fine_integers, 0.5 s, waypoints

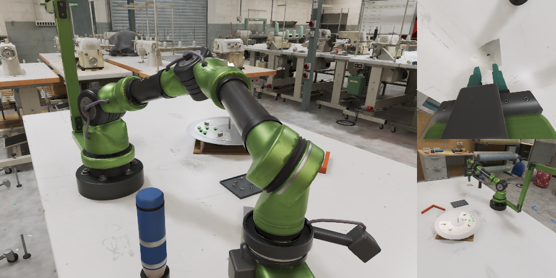R 25 -568 63, 0 0 -100, 40 91 0, 28. Camera -172 -743 401, 51 79 -35, 84 -54 1
2496,-56824,6317,6471,30707,-63,2776

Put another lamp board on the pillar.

2277,-55994,4316,6473,30709,-66,2776
